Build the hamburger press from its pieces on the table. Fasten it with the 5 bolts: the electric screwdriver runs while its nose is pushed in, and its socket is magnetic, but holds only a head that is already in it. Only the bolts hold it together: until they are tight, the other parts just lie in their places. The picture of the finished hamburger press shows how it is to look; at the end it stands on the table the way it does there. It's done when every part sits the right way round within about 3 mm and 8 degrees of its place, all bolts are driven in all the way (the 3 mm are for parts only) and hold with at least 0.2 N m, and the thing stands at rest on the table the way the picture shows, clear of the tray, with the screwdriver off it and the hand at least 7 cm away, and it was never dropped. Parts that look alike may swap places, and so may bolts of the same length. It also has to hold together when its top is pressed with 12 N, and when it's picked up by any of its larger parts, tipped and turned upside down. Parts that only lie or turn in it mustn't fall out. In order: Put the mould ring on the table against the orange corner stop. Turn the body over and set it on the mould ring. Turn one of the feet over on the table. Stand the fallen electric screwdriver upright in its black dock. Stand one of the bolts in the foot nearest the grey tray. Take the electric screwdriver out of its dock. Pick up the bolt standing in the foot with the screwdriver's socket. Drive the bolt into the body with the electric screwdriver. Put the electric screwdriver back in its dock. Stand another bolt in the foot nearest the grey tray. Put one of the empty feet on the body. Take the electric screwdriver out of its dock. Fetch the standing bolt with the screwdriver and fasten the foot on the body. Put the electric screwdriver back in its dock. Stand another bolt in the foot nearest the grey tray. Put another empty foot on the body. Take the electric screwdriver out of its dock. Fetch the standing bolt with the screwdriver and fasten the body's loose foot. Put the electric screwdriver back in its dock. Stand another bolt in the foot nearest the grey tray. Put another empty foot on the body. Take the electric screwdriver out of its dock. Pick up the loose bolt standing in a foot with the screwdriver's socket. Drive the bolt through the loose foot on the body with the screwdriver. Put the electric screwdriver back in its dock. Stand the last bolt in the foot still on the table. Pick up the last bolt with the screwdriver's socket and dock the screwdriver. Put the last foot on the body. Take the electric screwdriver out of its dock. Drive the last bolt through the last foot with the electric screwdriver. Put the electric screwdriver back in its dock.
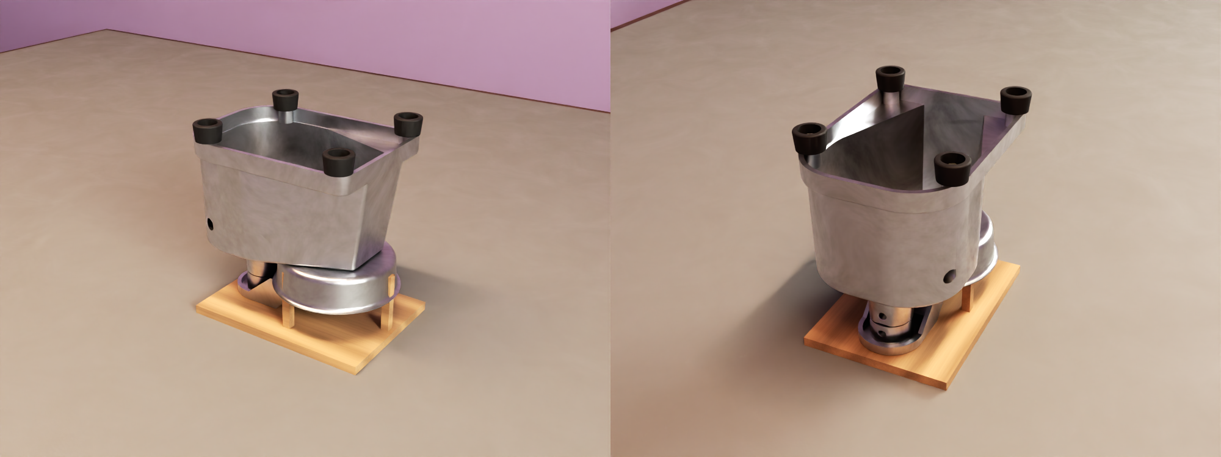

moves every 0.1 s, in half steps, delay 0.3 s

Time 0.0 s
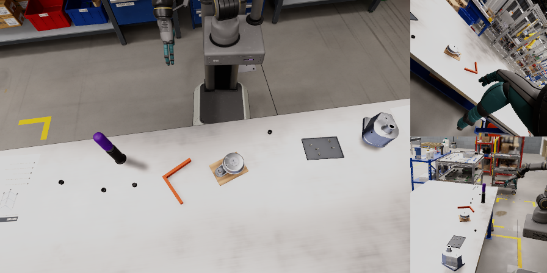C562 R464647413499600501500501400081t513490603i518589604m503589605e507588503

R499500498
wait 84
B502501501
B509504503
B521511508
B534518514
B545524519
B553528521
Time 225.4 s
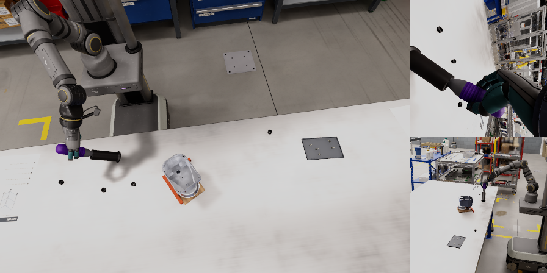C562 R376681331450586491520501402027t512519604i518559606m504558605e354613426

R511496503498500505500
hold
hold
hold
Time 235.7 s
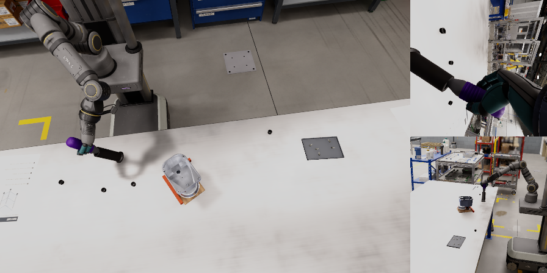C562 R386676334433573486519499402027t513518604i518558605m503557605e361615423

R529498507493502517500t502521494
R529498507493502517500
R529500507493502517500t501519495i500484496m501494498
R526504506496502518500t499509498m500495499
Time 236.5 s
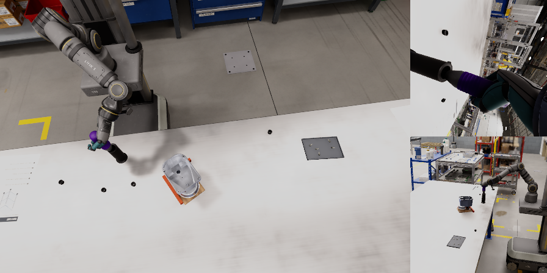C562 R395675336420558483518497402000t513534601i518544602m504550603e369619418

hold
Rt503512495i500493498m500498500
R499498498
hold
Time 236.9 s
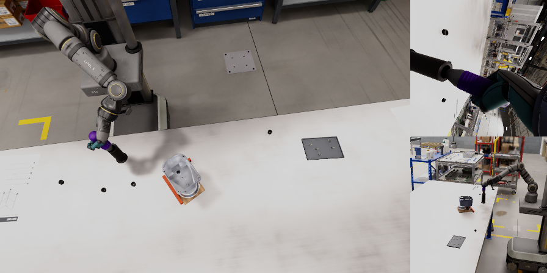C562 R394675336421560484518497402000t513534601i517543603m503545602e369619418

hold
hold
hold
hold
hold
hold
hold
hold
Ri499492497
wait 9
Rt503512495
hold
hold
hold
hold
hold
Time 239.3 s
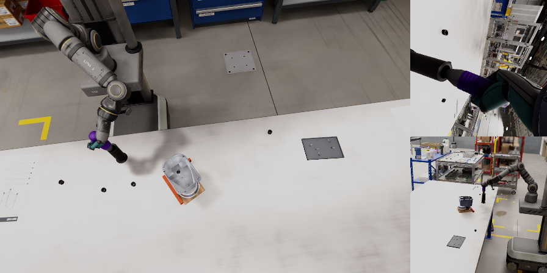C562 R394675336421560484518497402000t514534601i518543603m503544602e369619418

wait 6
Ri499492496
hold
hold
Ri500493497
hold
hold
hold
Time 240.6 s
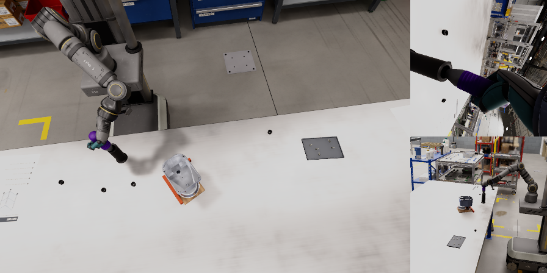C562 R394675336421560484518497402000t514534601i517542602m503544602e369619418

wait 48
Rt503511496
R501498502501500502500t503509497i500495498m500501500
R504498503500500504500t502508498m500501501
R507498505499500507500t502507498i500496499
R510500506499500510500t502507498i499496499m500501501
R511500508499500512500i499496499
R511502508501500511500m500501500
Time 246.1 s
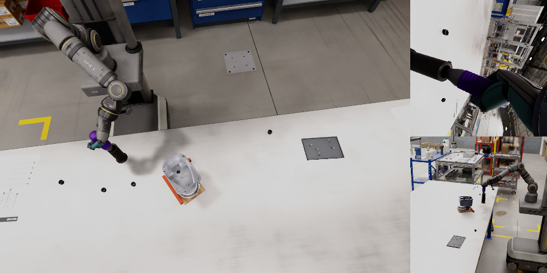C562 R394675336421559484518497402000t514533602i518543603m503545603e369619418

R507506505t502507498
R503510505
R499512503501500502500t501506498
R500498500500500500500i500496498
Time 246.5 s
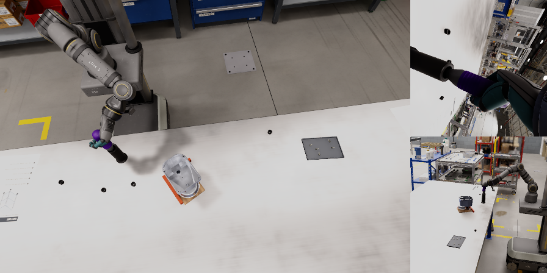C562 R396674337417554484518498402000t515533602i517544603m503545603e371620417

hold
hold
Rt500507498i500496499m500499500
R497496499
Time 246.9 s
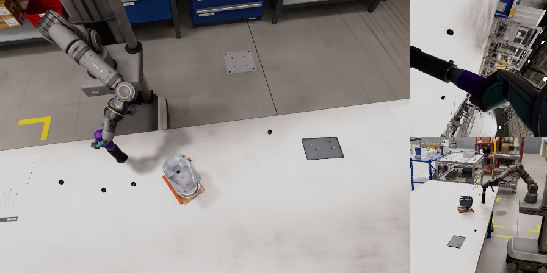C562 R397676337417553484518499402000t515533602i517544603m503546603e372620417

hold
Ri500495498
R498498501500500500500t500504499i500497499
Rt500501500i500499500
Rt500499500i500501500m500501500
